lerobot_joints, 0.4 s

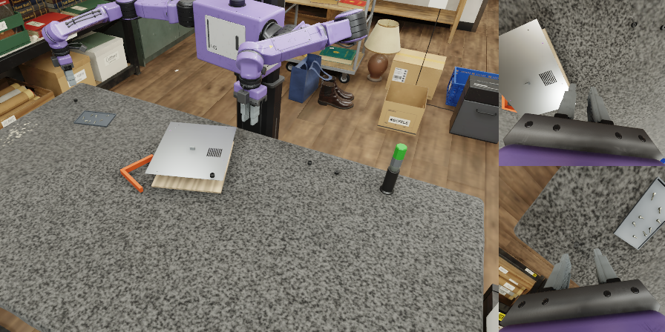R joints 88 75 87 71 -56 -103 49, 500 -570 113, -1 0 -100, 35 93 0, 44. L joints 169 63 16 122 -37 -95 65, 410 330 232, 0 0 -100, 0 100 0, 25. Torso joints 702. Base. Camera 1252 940 919, -62 -45 -65, -60 80 1
{"right_j1.pos": 87.7, "right_j2.pos": 75.0, "right_j3.pos": 87.1, "right_j4.pos": 71.3, "right_j5.pos": -56.1, "right_j6.pos": -103.4, "right_j7.pos": 49.1, "right_grip.pos": 47, "left_j1.pos": 169.0, "left_j2.pos": 63.1, "left_j3.pos": 16.3, "left_j4.pos": 121.6, "left_j5.pos": -36.8, "left_j6.pos": -95.4, "left_j7.pos": 64.7, "left_grip.pos": 26, "t1.pos": 701.9, "forward.pos": 0.0, "left.pos": 0.0, "turn_left.pos": 0.0}

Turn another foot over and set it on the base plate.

{"right_j1.pos": 82.8, "right_j2.pos": 71.5, "right_j3.pos": 86.5, "right_j4.pos": 62.6, "right_j5.pos": -58.4, "right_j6.pos": -95.3, "right_j7.pos": 42.8, "right_grip.pos": 47, "left_j1.pos": 169.2, "left_j2.pos": 63.0, "left_j3.pos": 16.3, "left_j4.pos": 121.5, "left_j5.pos": -36.5, "left_j6.pos": -95.6, "left_j7.pos": 64.7, "left_grip.pos": 26, "t1.pos": 700.3, "forward.pos": -0.1, "left.pos": 0.0, "turn_left.pos": 0.0}
